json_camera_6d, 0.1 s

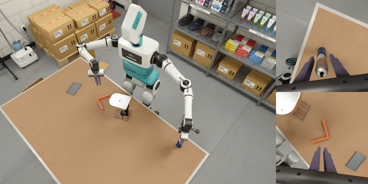R -353 -76 1819, 0 61 79, -100 5 -4, 12. L 343 374 1596, 0 62 79, -23 77 -60, 58. Base. Camera 1615, 0 -61 -79
{"right": {"position": [-0.353, -0.076, 1.819], "rotation": [0.063, 0.792, -0.607, -0.998, 0.047, -0.042], "gripper": 0.012}, "left": {"position": [0.343, 0.374, 1.596], "rotation": [0.974, 0.182, -0.138, -0.228, 0.767, -0.600], "gripper": 0.058}, "base": [0.000, 0.000, 0.000]}

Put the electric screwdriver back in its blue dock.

{"right": {"position": [-0.353, -0.076, 1.819], "rotation": [0.063, 0.792, -0.608, -0.998, 0.047, -0.042], "gripper": 0.011}, "left": {"position": [0.343, 0.372, 1.594], "rotation": [0.974, 0.181, -0.139, -0.228, 0.766, -0.601], "gripper": 0.058}, "base": [0.000, 0.000, 0.000]}
